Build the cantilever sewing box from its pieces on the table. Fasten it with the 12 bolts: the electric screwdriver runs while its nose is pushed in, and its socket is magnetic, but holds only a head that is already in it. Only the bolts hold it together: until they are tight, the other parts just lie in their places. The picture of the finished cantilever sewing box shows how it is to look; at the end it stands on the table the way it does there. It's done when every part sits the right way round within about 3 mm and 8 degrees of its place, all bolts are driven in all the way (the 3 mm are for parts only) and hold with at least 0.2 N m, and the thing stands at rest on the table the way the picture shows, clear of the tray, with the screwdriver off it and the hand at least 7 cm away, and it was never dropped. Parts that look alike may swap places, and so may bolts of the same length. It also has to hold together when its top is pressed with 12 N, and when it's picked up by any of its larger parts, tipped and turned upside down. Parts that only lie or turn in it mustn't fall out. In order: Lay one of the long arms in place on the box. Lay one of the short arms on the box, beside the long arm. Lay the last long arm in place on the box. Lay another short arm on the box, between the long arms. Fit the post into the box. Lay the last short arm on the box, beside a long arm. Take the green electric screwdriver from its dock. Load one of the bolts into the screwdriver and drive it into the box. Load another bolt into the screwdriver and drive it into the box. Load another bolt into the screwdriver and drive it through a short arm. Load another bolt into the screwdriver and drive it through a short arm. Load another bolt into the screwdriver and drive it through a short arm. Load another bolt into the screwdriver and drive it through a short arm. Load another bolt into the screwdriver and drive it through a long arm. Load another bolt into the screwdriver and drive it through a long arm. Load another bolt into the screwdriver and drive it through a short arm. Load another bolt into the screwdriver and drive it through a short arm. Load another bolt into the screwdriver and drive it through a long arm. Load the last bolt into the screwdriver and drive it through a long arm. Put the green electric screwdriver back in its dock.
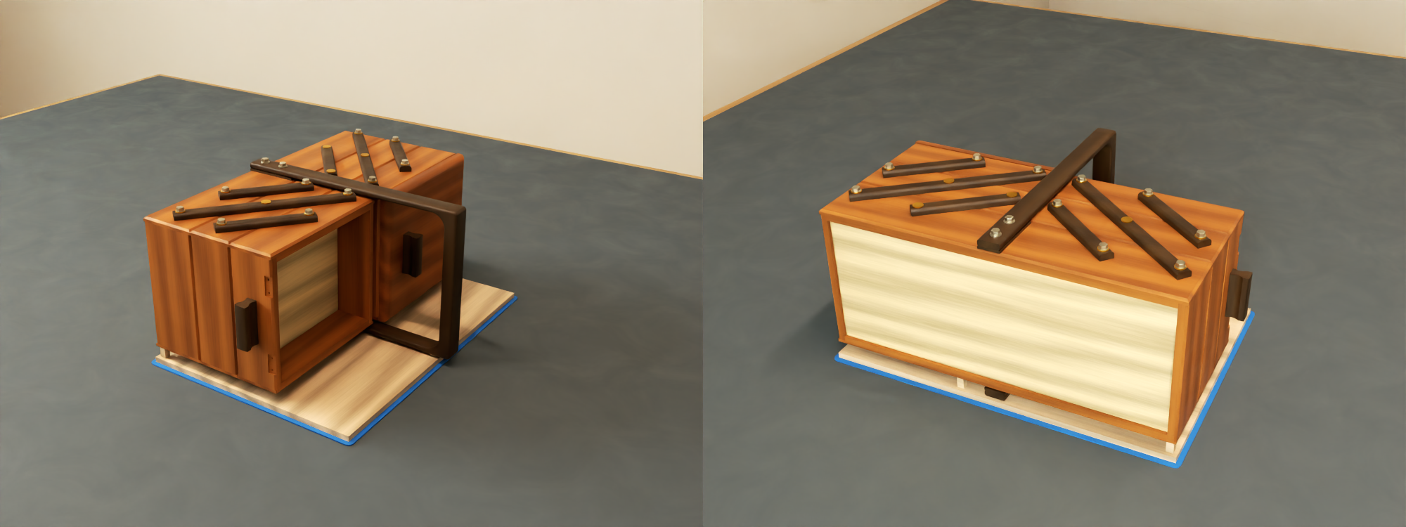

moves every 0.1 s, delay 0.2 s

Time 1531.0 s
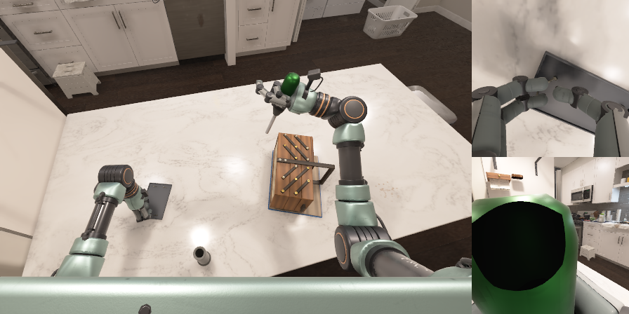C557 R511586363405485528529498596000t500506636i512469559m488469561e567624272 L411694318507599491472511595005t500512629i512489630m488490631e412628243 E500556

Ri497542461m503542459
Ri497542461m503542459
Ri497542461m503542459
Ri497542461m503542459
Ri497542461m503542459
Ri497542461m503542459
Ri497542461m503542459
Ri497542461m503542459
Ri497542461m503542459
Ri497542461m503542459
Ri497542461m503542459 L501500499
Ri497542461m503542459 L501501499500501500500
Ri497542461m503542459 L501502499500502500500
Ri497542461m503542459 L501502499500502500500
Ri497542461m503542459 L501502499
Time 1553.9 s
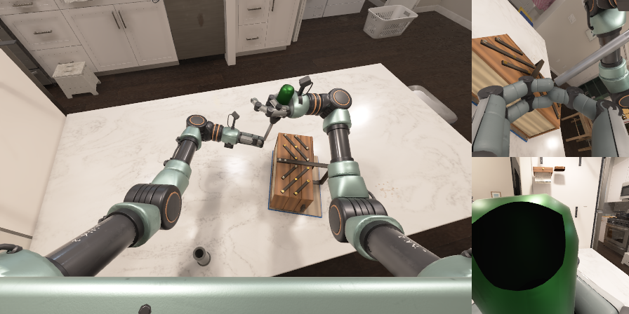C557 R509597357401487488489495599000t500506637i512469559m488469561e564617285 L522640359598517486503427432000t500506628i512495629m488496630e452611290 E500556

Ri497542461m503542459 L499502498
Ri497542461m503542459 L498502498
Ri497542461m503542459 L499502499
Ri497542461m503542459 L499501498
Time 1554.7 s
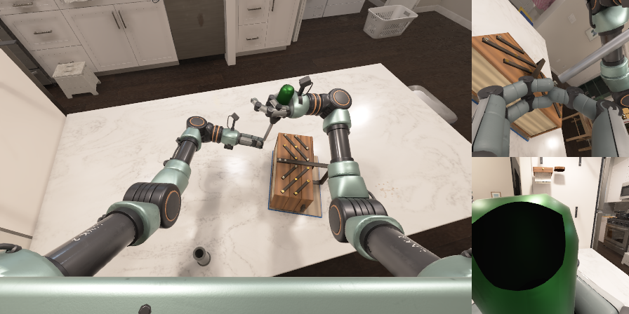C557 R509597357402487488489495599000t500506637i512469559m488469561e564617285 L521642359598517486503427432000t500506628i512495629m488496630e452610291 E500556

Ri497542461m503542459
Ri497542461m503542459
Ri497542461m503542459
Ri497542461m503542459
Ri497542461m503542459
Ri497542461m503542459
Ri497542461m503542459
Ri497542461m503542459
Ri497542461m503542459
Ri497542461m503542459
Ri497542461m503542459
Ri497542461m503542459
Ri497542461m503542459 L499499498
Ri497542461m503542459 L499500498
Ri497542461m503542459 L499501499
Ri497542461m503542459
Ri497542461m503542459 L499500498
Ri497542461m503542459 L499500498
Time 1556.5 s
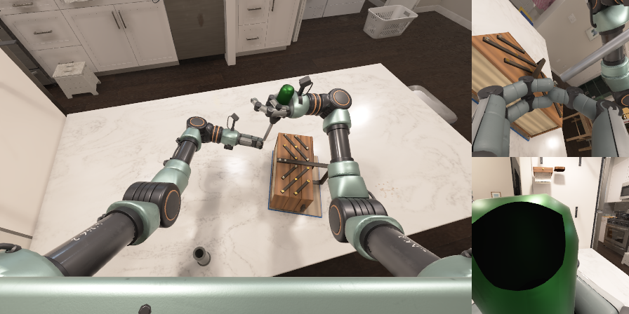C557 R509597357402487488489495599000t500506637i512469559m488469561e564617285 L521642360598517486503427432000t500506628i512495629m488496630e452610291 E500556

Rt500509495i497542461m503542459
Ri497542461m503542459 L499499498
Ri497542461m503542459
Rt500508496i497542461m503542459
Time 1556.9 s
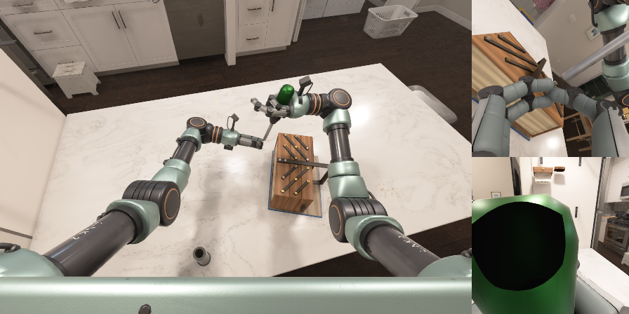C557 R509597357402487488489495599000t500507636i512469559m488469561e564617285 L521643360598517486503427432000t500506628i512495629m488496630e452609292 E500556

Ri497542461m503542459
Ri497542461m503542459
Ri497542461m503542459
Ri497542461m503542459
Ri497542461m503542459
Ri497542461m503542459
Ri497542461m503542459
Ri497542461m503542459
Ri497542461m503542459
Ri497542461m503542459
Ri497542461m503542459
Ri497542461m503542459
Rt500507497i497542461m503542459
Ri497542461m503542459
Ri497542461m503542459
Ri497542461m503542459
Ri497542461m503542459
Ri497542461m503542459
Ri497542461m503542459
Ri497542461m503542459
Ri497542461m503542459
Ri497542461m503542459
Ri497542461m503542459
Ri497542461m503542459
Ri497542461m503542459
Rt500508496i497542461m503542459
Ri497542461m503542459
Ri497542461m503542459
Ri497542461m503542459
Ri497542461m503542459
Ri497542461m503542459
Ri497542461m503542459
Ri497542461m503542459
Ri497542461m503542459
Ri497542461m503542459
Ri497542461m503542459
Ri497542461m503542459
Ri497542461m503542459
Ri497542461m503542459
Ri497542461m503542459
Ri497542461m503542459
Ri497542461m503542459 L499497498
Ri497542461m503542459 L499495498
Ri497542461m503542459 L500494497
Ri497542461m503542459 L500494497
Ri497542461m503542459 L500495498
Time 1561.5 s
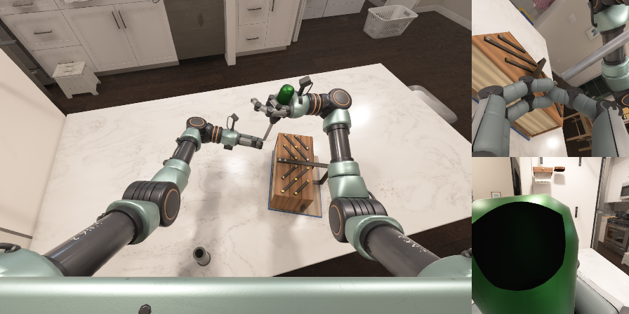C557 R509597357402487488489495599000t500506636i512469559m488469561e564617285 L521642360598517486503427432000t500506628i512495629m488496630e452610291 E500556

Ri497542461m503542459 L500495498
Ri497542461m503542459 L500495498
Ri497542461m503542459
Ri497542461m503542459 L500497498
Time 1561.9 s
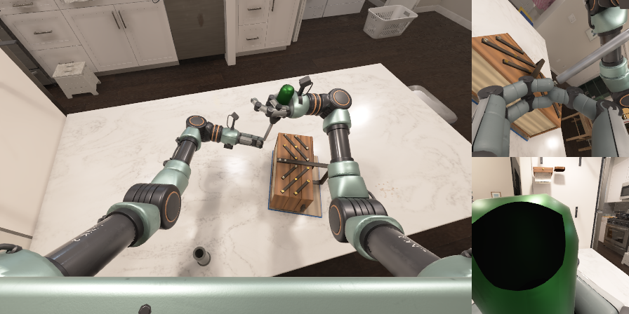C557 R509597357402487488489495599000t500506636i512469559m488469561e564617285 L521641359598517486503427432000t500506628i512495629m488496630e452611290 E500556

Ri497542461m503542459 L501497498
Ri497542461m503542459
Ri497542461m503542459 L499498499
Ri497542461m503542459 L499498498
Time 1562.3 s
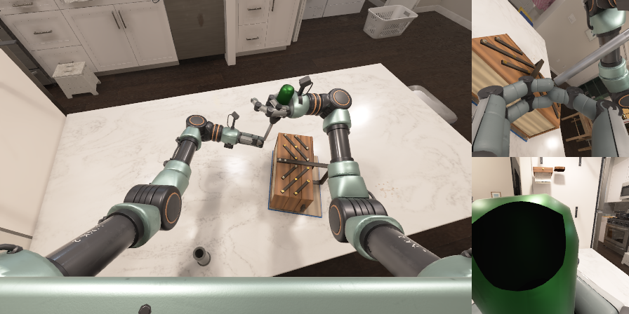C557 R509597357402487488489495599000t500506636i512469559m488469561e564617285 L522640359598517486503427432000t500506628i512495629m488496630e452611290 E500556

Ri497542461m503542459 L499499496
Ri497542461m503542459
R500498498501500499500i497542461m503542459 L500498499
Ri497542461m503542459
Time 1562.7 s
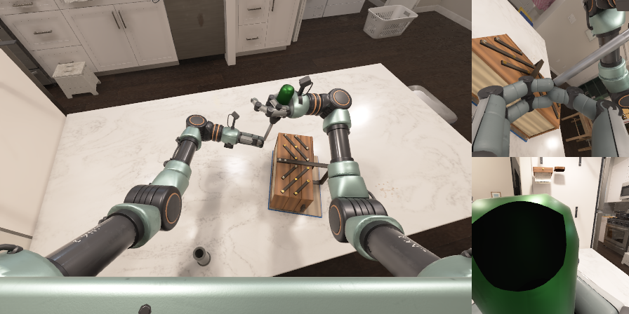C557 R509597357402487488489495599000t500506636i512469559m488469561e564617285 L522640359598517486503427432000t500506628i512495629m488496630e452611289 E500556

Ri497542461m503542459 L498498499
Ri497542461m503542459 L498498498
R499498499i497542461m503542459 L500498497
Ri497542461m503542459
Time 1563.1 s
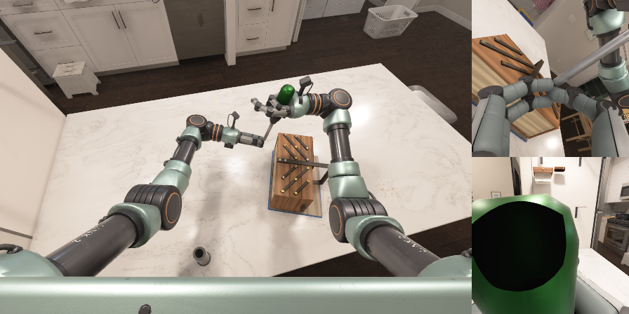C557 R509596357402487488489494599000t500506636i512469559m488469561e564617284 L522640359598517486503427432000t500506628i512495629m488496630e452611290 E500556

Ri497542461m503542459 L500498498
Ri497542461m503542459 L500498499
Ri497542461m503542459
Ri497542461m503542459 L500497499
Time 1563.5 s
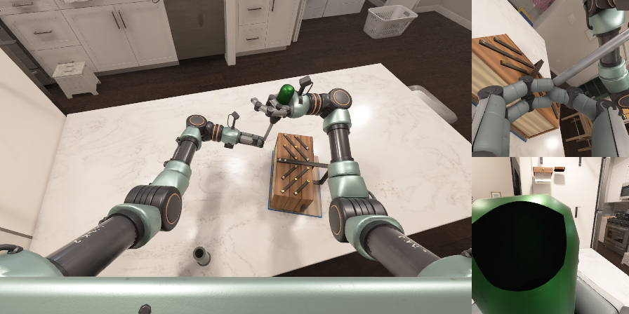C557 R509596358401487488489495599000t500506636i512469559m488469561e564617285 L522640359598517486503427432000t500506628i512495630m488496630e453611290 E500556

Ri497542461m503542459
Ri497542461m503542459 L499498498
Ri497542461m503542459 L499499498
Ri497542461m503542459 L499501498
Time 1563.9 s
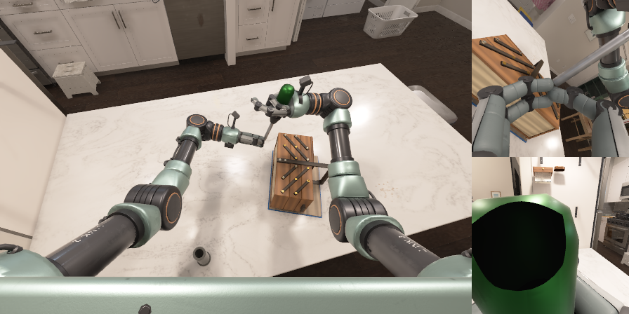C557 R509596358401488488489494599000t500506636i512469559m488469561e564617285 L522639359598517486503427432000t500506628i512495630m488496630e453611290 E500556

Ri497542461m503542459 L499502498
Ri497542461m503542459 L499502498
Ri497542461m503542459 L499502498
Ri497542461m503542459
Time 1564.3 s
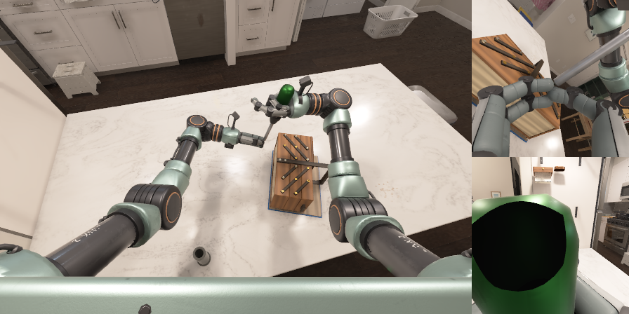C557 R509597358401487488489494599000t500506636i512469559m488469561e564617285 L522640359598517486503427432000t500506628i512495629m488496630e452611290 E500556

Ri497542461m503542459
Ri497542461m503542459
Ri497542461m503542459
Ri497542461m503542459
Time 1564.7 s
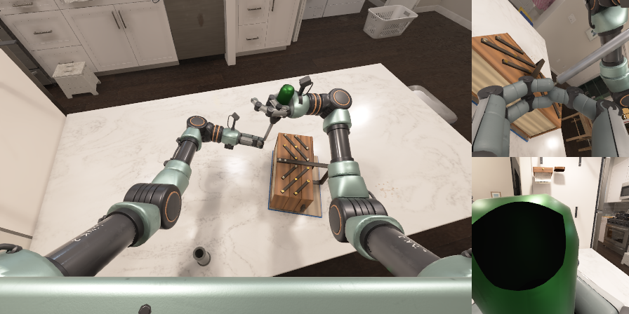C557 R509597358401487488489494599000t500506636i512469559m488469561e564617285 L522641359598517486503427432000t500506628i512495629m488496630e452610290 E500556

Ri497542461m503542459
Ri497542461m503542459
Ri497542461m503542459
Ri497542461m503542459
Ri497542461m503542459
Ri497542461m503542459
Ri497542461m503542459
Ri497542461m503542459
Ri497542461m503542459
Ri497542461m503542459 L499499498
Ri497542461m503542459 L499500499
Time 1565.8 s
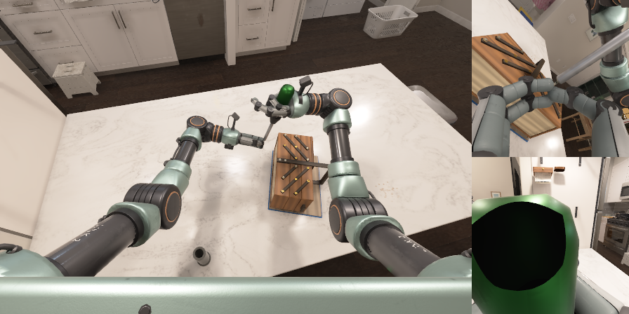C557 R509596358401487488489494599000t500506636i512469559m488469561e564617285 L522641359598517486503427432000t500506628i512495629m488496630e452610290 E500556

Ri497542461m503542459 L498501500
Ri497542461m503542459
Ri497542461m503542459 L498501499
Ri497542461m503542459
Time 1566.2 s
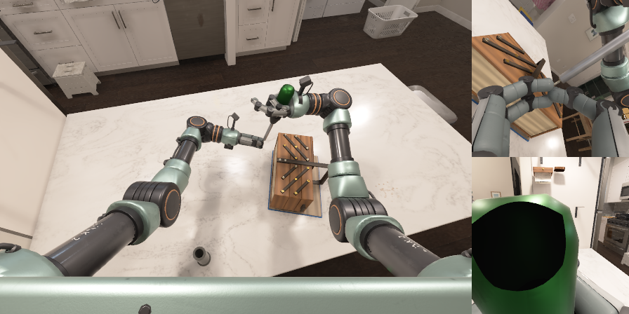C557 R509596358401487488489494599000t500506636i512469559m488469561e564617285 L521642360598517486503427432000t500505628i512495629m488496630e452610291 E500556

Ri497542461m503542459 L500498498
Ri497542461m503542459
Ri497542461m503542459
Ri497542461m503542459 L499498498
